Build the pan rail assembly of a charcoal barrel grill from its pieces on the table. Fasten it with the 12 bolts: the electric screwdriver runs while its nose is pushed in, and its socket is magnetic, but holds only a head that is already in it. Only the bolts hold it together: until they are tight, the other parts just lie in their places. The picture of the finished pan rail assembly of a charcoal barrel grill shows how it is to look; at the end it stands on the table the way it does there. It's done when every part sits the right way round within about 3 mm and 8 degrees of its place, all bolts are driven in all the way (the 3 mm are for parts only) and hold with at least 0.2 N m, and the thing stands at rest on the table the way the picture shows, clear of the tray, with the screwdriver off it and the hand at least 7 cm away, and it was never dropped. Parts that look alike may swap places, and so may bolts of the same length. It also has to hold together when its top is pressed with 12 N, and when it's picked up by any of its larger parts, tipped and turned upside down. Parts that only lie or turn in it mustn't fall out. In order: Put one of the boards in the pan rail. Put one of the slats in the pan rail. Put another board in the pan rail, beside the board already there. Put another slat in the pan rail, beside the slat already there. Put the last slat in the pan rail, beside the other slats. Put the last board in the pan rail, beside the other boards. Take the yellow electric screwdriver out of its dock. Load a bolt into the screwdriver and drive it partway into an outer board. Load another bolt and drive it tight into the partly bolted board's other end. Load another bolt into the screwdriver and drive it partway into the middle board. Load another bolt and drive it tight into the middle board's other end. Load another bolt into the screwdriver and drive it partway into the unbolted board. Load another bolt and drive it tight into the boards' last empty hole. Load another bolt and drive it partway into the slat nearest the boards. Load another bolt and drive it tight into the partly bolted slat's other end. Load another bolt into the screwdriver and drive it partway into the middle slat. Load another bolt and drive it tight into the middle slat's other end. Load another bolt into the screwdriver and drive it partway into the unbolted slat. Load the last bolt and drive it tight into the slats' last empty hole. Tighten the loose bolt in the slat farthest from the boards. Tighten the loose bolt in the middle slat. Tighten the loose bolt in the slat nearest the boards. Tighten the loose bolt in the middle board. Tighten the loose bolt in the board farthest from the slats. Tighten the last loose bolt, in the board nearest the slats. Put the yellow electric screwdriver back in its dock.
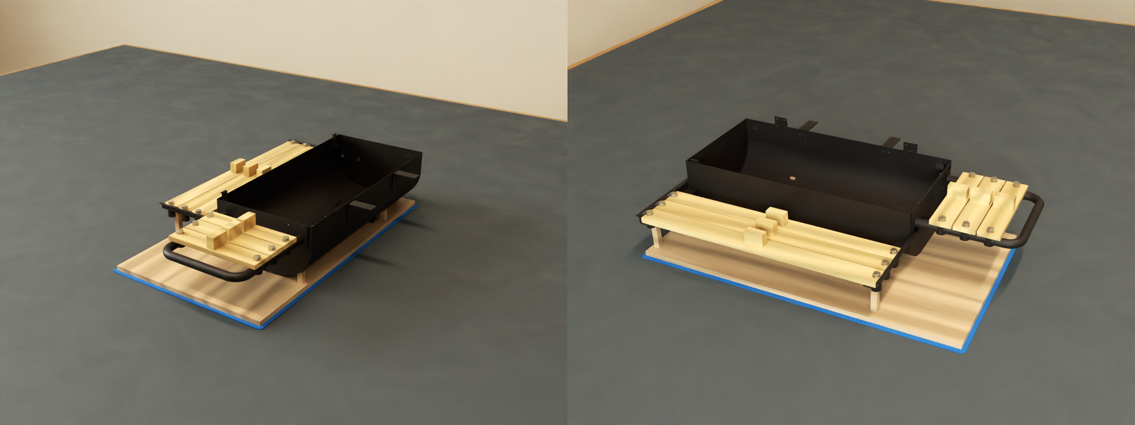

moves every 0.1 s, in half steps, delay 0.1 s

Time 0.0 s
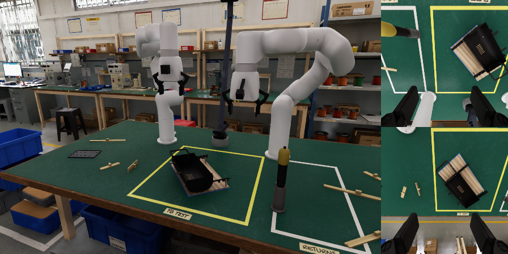C517 R477539506500600500593500462089e446489607 L548553464500600500407500538089e644501507

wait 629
R497504499500500500460 L504502499500500500460
R491514499500500500460 L512508498500498500460
R483530500500504500460 L528516496500490500460
R470550500500512500460 L549528493500478500460
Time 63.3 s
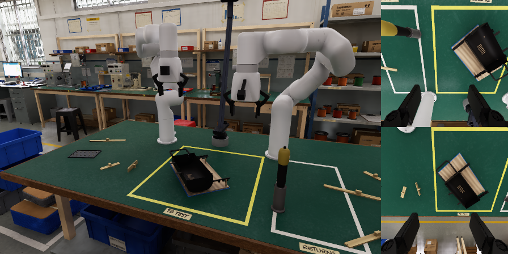C517 R474544506500600500592500461074e446489608 L552555464500600500406500533068e647502508

R462570501500526500460 L562534490500460500462
R451588500500544500460 L566538489500438500500
R448596502500556500464 L560534489500424500500e531506546
R443602501500564500500 L556532491500418500500
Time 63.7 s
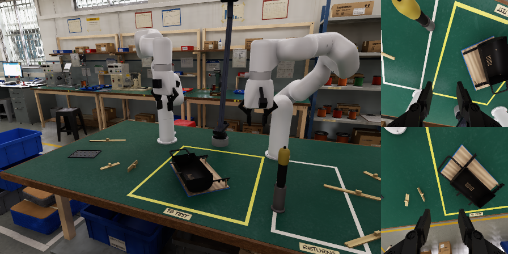C517 R464561506500600501575501434037e446490610 L564563462500600500401500489034e655504516

R443602501498566501500 L550528491500416500500
R447596500498566501500 L542524493500420500500
R444598499498568501500 L542524493500416500500e504494545
R444598499498566501500 L544524493500416500500
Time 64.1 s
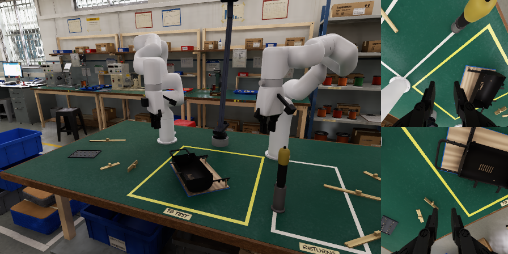C517 R453581506500600501537501407024e449489608 L574568460500600500424500435035e656503526

R442600497498566501500 L542524493500418500500
R442602497498568501500 L546524492500418500500
R444596499498562501500 L542522493500418500500e496496542
R449590499498554501500 L542522493500418500500
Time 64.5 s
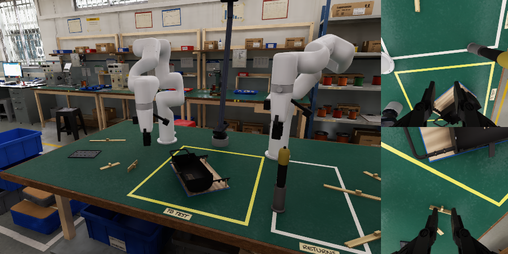C517 R443599505500600501498501400024e453488598 L581572459500600500465500406035e655502535

R455582499498540501500 L545524495500416500500
R463566498498524501500 L543522495500418500500
R470552500498514501500 L542522493500416500500
R480534499 L540522492500416500500e481492530
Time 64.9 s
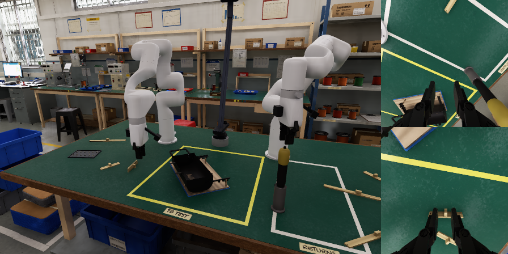C517 R435614505501600501476501403024e455488586 L591577458500600500532500405035e652500543

R489518498 L539524490500418500500
L542524492500418500500
L544524493500418500500
L543522491497418499500e476492521
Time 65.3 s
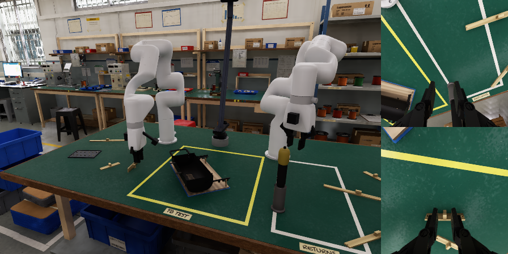C517 R434615505500600500476501403024e455489583 L599582456499600500575501433035e647498549

L544524493499418498500
R500500500 L544524493500416500500
L543524491498418501500
L544526493500418500500
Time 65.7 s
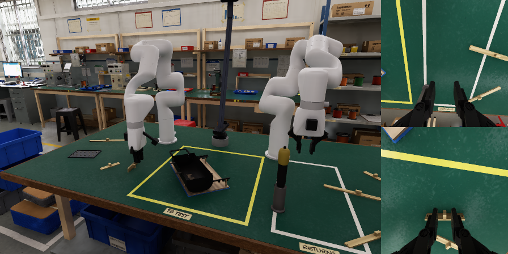C517 R434615505500600500476500403024e455489583 L608586454500600500599500486035e641495551

L545524495500416500500e472490504
L545522495500418500500
L544524493499418498500
L542526493499416498500
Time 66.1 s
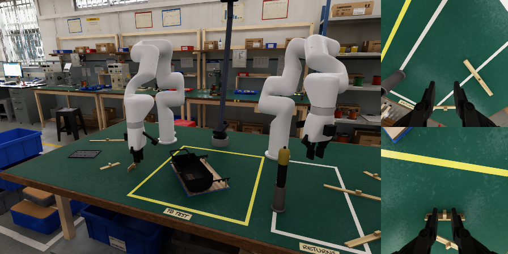C517 R434615505500600500476500403024e455489583 L618592453500600500587500550035e634493551

L542524492499418498500
L542524493500418500500
L542524493498418501500e479492484
L545524495498416501500
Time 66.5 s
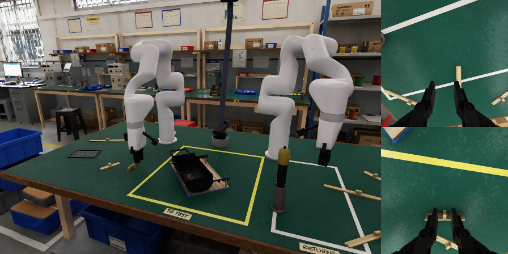C517 R434615505500600500476500403024e455489583 L626597451500600500544500590035e628490548

L545524496499416498500
L545524495499418498500
L544522493500418500500
L540522492500418500500
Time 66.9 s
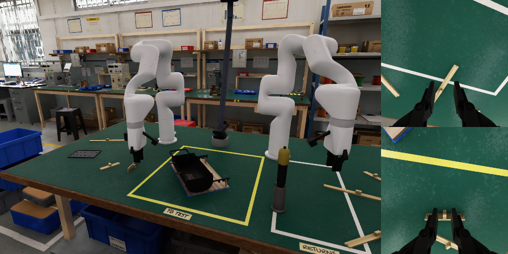C517 R434615505500600500476500403024e455489583 L636602450500600501486499599035e623489542

L542522492500418500500
L546526492499420498500
L556528491499420498500
L562534490500422500500
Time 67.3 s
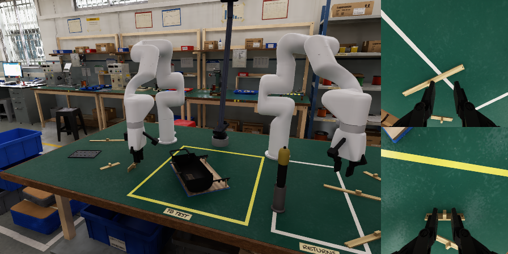C517 R434615505500600500476500403024e455489583 L644607448500600501440500580035e619488533

L566536489500436500500
L561532491499458498500
L544524493499478498500
L532518495
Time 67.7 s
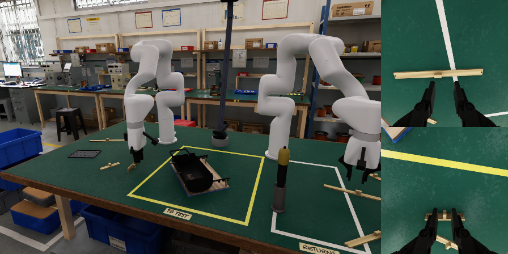C517 R434615505500600500476500403024e455489583 L656613447500600501417500555035e616489520

L518512496498498501500
hold
hold
hold
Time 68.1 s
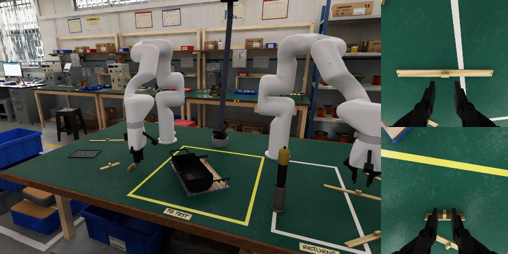C517 R434615505500600500476500403024e455489583 L658614446500600500416500554035e616490517

hold
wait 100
R498508501 L500508500
R496520501 L500516500
R492532503 L499524503
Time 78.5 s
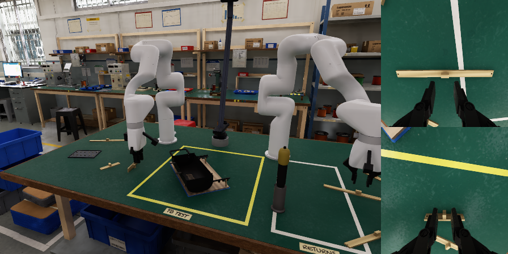C517 R433617505500600501477501403024e456489581 L658616446500600500416500554035e615490516

R488534502 L500522500499498498500
R484526504 L499522503
R480514505 L500514500
R478504504 L500512500
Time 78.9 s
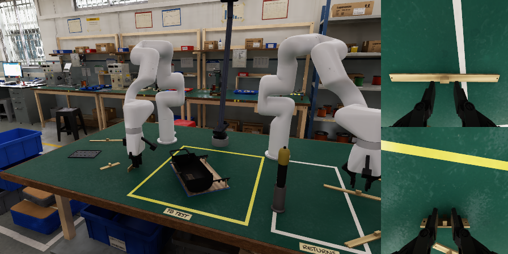C517 R430623506500600501477501403024e456490576 L658620446500600500416500554035e615491512

R476500504 L499510498500500500500
R476500504 L500510500
R477500506 L502510499
R479500506 L500510500
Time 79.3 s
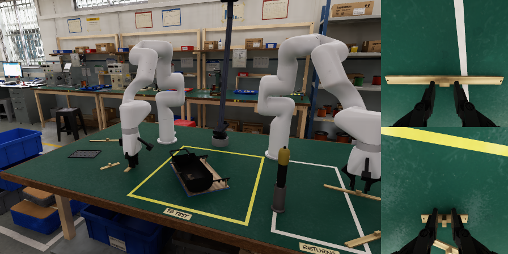C517 R426623507500600501477501403024e456491576 L658622446500600500416500554035e614492510

R482500504 L498510501500500500466
R490500501 L500506500
L500504500
R500500500
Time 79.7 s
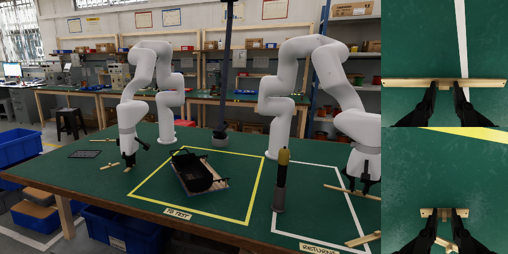C517 R423623507500600500476500403024e455491576 L658624446500600500416500554019e614492508

hold
hold
hold
hold
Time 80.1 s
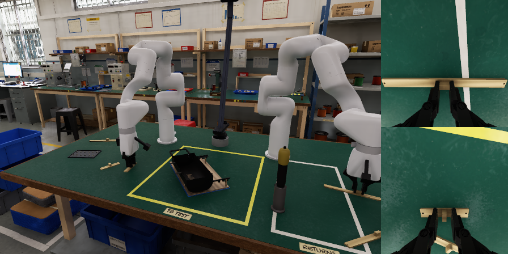C517 R423623508500600500476500403024e455491576 L658624446500600500416500554017e614492508

hold
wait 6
Re484498508 Le492502496
hold
hold
